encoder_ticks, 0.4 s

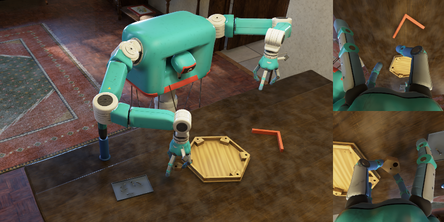R joints 56 60 -55 99 -103 89 32, 469 -311 85, 0 0 -100, -96 -26 0, 31, tips 0 -22 122, 76 0 122, 0 22 122, -75 0 122. L joints 83 60 -58 108 -80 101 93, 432 220 271, -1 0 -100, 90 45 0, 48, tips 0 31 123, 92 0 112, 0 -30 123, -93 0 111. Torso joints 415. Base. Camera 1243 -1044 1104, -62 53 -58, 62 78 4
2683,2734,1417,3178,881,3057,2414,31,0,-22,122,76,0,122,0,22,122,-75,0,122,2995,2732,1390,3278,1132,3201,3111,48,0,31,123,92,0,112,0,-30,123,-93,0,111,415,0,0,2048

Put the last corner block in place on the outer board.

2774,2569,1374,3031,855,3078,2355,16,0,-6,114,75,0,122,0,-1,111,-75,0,122,2995,2731,1389,3277,1132,3201,3111,48,0,30,123,96,0,108,0,-30,123,-95,0,109,415,0,0,2048
